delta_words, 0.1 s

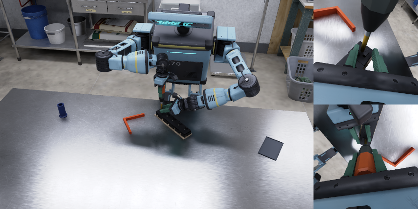R 29 962 1345, 0 100 0, -39 0 -92, 33. L 40 1081 1348, -80 50 34, 39 0 92, 33. Base. Camera 1133, 0 61 79, 100 0 0

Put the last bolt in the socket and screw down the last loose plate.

R right 1 close 33 L right 0 B500500500
